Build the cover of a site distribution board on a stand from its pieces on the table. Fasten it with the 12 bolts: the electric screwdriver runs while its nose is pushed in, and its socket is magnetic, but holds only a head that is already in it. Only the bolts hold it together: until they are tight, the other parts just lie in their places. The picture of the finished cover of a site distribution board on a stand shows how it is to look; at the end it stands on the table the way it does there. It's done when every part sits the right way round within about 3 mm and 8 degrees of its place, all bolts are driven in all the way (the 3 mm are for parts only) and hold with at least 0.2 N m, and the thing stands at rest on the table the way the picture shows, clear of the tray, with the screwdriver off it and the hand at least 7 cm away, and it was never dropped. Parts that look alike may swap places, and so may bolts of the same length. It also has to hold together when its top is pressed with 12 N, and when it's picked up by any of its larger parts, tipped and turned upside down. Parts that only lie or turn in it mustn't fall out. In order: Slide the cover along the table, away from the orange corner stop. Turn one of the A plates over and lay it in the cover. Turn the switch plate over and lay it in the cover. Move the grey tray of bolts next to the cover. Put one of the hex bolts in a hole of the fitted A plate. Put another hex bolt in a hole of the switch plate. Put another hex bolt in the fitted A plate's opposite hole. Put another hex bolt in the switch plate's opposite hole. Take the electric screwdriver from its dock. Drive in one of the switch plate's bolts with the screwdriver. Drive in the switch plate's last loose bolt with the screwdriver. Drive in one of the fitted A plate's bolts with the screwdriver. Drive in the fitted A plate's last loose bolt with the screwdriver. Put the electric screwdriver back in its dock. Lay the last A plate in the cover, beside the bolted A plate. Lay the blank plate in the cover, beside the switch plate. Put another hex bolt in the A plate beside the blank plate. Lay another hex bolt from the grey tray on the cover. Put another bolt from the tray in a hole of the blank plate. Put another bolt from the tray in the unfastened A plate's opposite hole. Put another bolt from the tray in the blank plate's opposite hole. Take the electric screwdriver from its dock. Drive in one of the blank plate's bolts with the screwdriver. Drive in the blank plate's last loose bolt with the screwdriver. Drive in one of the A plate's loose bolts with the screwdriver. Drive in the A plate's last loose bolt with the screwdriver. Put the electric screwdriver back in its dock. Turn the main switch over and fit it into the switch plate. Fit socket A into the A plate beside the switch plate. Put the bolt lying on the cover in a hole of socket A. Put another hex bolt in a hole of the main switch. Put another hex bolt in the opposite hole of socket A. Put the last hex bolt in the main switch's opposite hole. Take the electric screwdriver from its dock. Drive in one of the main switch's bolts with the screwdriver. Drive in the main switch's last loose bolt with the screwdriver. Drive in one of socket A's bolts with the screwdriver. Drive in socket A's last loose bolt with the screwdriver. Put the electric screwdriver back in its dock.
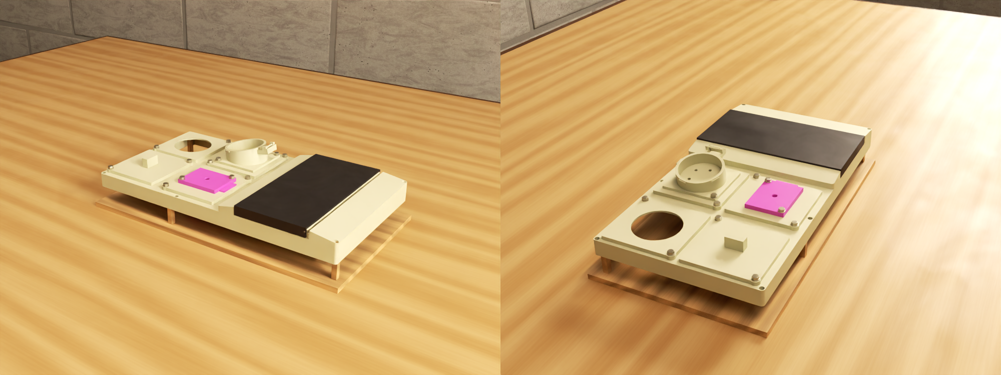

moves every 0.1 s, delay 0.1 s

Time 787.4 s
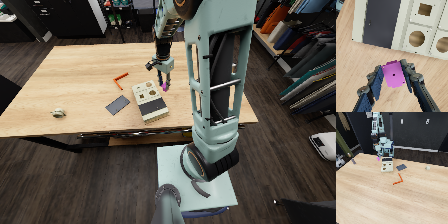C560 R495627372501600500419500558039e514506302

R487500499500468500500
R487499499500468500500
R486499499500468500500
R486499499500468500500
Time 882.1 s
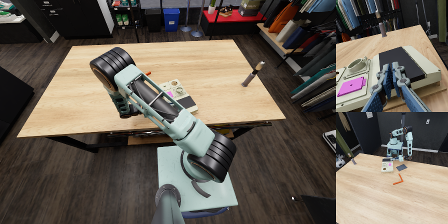C560 R507649349593520530530501405005e465552313

R500495500
R499491502499500504500
R497487505498500508500
R494487509495501516500
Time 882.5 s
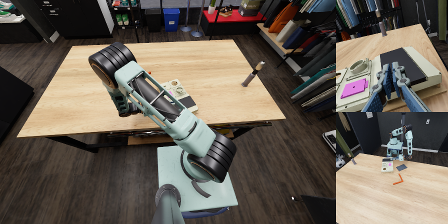C560 R507646350593524530530501405005e466549313

R490488513493502525500
R486491507493507530500
R482494497494512530500
R478496490496517529500
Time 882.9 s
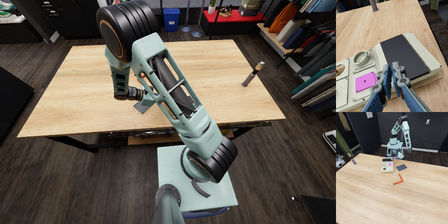C560 R501642353579558520523502403005e482529313

R475497486497521528500
R471498487500524526500
R468500491502527523500
R466501496504530521500
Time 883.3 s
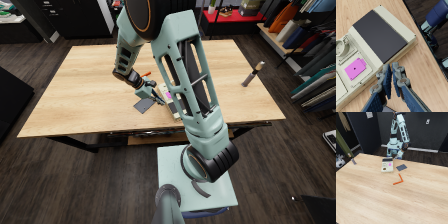C560 R490641348551586498490504401005e498517311

R467501499505531520500
R471501505506531518500
R476501513508532516500
R482501522509533513500
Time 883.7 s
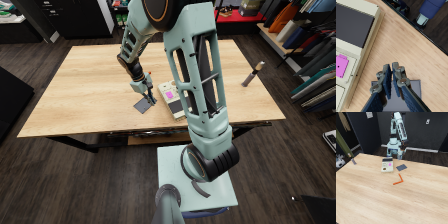C560 R476641349522597489445503416005e505514310

R487500527510533511500
R493500529509534508500
R499500528508535506500
R506501524506535504500
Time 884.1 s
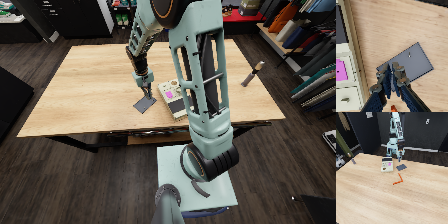C560 R471641361503600496411501454005e508512310

R513500519504536502500
R517499516502536501500
R520500516501536500500
R522501515500536499500
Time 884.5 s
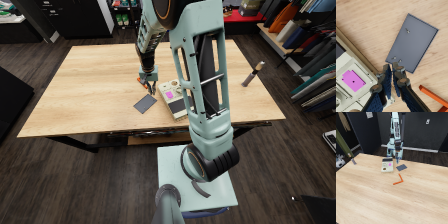C560 R477641370500600501400500508005e508512310

R522501514500536499500
R522500513500537500500
R523500513500537500500
R523501512500537500500
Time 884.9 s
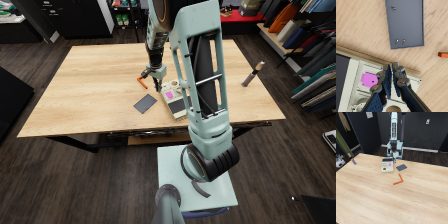C560 R487641376501600500420500560005e507513311

R522501511501536500500
R523500511501537499500
R524499511500536499500
R524498511500536500500
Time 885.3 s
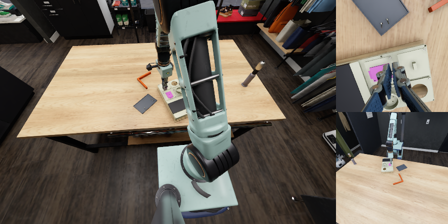C560 R497641381501600500464500593005e507514313

R525498510500537500500
R523499509500535500500
R521501509500532500500
R516506507500524499500
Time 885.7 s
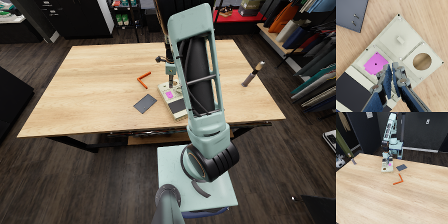C560 R508641385501600499518501598005e506516315

R510510504500514499500
R505511502501507500500
R502508500501503500500
R500505499
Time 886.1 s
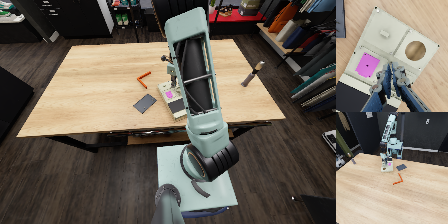C560 R512644386501600499537500593005e506519318

hold
hold
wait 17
R500501500
R500503500
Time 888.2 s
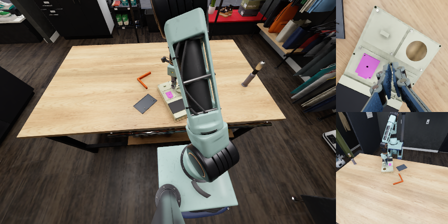C560 R512645386501600499537500593005e505519318

R500504500
R500504500
R500503500
R500503500
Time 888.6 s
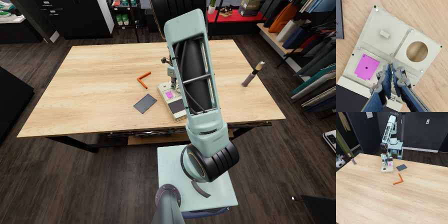C560 R512647386501600499537500593005e505520319

R500503500
R501503500
R500500500
hold
hold
